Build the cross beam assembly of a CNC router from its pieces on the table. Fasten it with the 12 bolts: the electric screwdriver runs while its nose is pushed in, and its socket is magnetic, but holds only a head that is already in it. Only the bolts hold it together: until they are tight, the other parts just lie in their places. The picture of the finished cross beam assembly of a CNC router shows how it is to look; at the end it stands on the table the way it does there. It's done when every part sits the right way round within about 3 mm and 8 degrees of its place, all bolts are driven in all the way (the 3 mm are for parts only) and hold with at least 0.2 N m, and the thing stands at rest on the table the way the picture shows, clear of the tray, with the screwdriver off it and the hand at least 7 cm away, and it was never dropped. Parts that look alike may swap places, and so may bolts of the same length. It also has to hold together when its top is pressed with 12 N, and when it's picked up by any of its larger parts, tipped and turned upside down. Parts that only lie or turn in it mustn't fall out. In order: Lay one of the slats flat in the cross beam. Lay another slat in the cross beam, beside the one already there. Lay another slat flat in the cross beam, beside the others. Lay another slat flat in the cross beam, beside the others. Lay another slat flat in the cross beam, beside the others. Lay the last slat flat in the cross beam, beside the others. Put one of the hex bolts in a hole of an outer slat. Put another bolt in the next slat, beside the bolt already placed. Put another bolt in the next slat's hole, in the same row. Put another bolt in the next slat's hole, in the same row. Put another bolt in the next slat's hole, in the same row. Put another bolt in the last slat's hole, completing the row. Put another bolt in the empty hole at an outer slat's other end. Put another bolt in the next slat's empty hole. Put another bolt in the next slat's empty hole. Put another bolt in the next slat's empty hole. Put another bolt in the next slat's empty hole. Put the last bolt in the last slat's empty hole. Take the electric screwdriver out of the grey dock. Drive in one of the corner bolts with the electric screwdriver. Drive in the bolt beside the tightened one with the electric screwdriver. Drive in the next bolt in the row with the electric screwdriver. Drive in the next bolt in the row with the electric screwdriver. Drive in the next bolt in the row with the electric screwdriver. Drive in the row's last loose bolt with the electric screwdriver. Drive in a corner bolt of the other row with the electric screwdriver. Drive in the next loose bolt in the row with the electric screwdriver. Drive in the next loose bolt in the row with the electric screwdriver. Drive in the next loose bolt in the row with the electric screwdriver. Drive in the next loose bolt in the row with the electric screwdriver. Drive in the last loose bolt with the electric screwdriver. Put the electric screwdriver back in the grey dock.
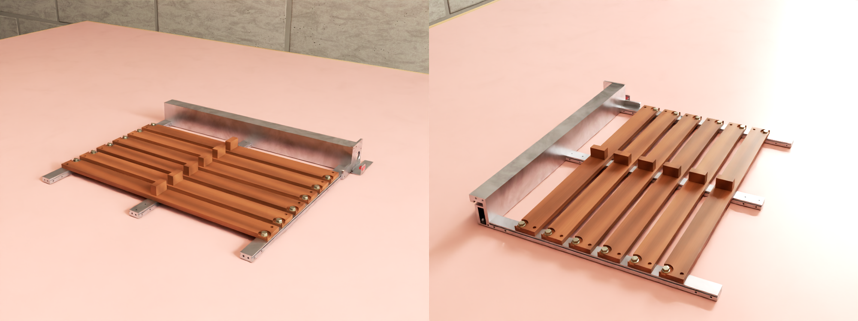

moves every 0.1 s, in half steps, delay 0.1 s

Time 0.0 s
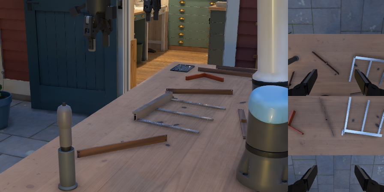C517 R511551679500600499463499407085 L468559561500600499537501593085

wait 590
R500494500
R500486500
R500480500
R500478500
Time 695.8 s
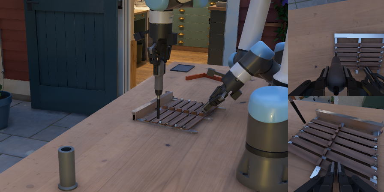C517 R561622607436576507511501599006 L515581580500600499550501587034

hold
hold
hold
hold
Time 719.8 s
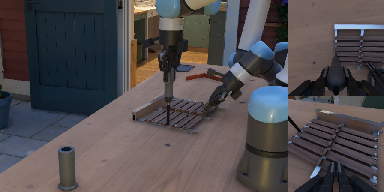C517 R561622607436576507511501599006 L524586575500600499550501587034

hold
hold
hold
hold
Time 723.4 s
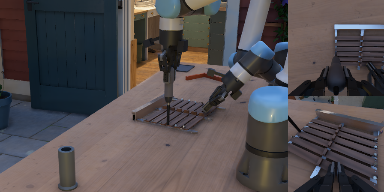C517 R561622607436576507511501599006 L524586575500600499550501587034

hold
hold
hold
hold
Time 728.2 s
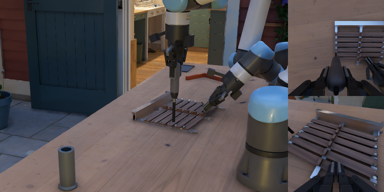C517 R561622607436576507511501599006 L528581572500600499550501587034

hold
hold
hold
hold
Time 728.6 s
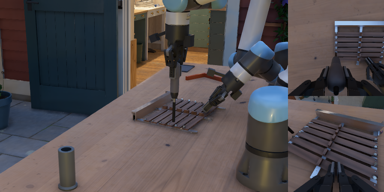C517 R561622607436576507511501599006 L528581572500600499550501587034

hold
hold
hold
hold
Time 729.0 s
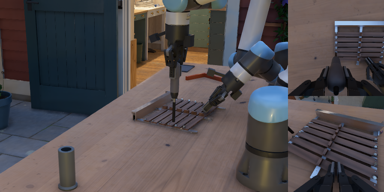C517 R561622607436576507511501599006 L528581572500600499550501587034

hold
hold
hold
hold
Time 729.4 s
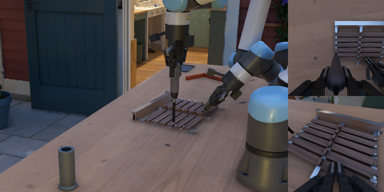C517 R561622607436576507511501599006 L528581572500600499550501587034

hold
hold
hold
hold
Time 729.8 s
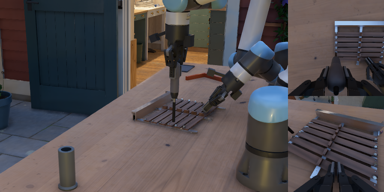C517 R561622607436576507511501599006 L528581572500600499550501587034

hold
hold
hold
hold
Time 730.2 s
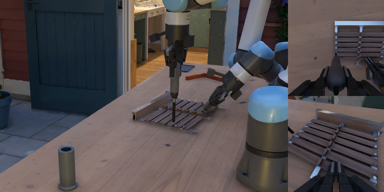C517 R561622607436576507511501599006 L528581572500600499550501587034

hold
hold
L500500500
L503502496
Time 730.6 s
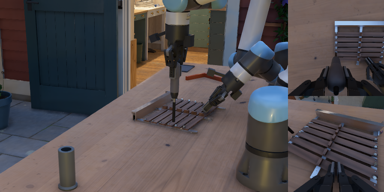C517 R561622607436576507511501599006 L528581572500600499550501587034

L507504492
L509504491
L507504492
L505504496
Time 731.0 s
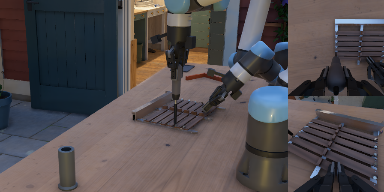C517 R561622607436576507511501599006 L530583571500600499550501587034

L503504496
L502504499
hold
L504502503
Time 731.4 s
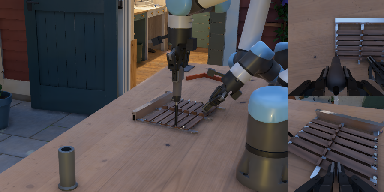C517 R561622607436576507511501599006 L530584571500600500550500587034

L506500504
L503500507
L502502508
L499500507
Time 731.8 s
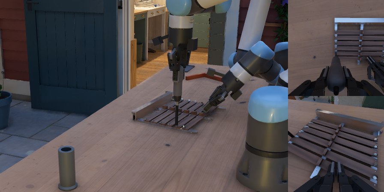C517 R561622607436576507511501599006 L531584572499600499550501587034

L497500504
L496500500501500497500
L495500498
hold
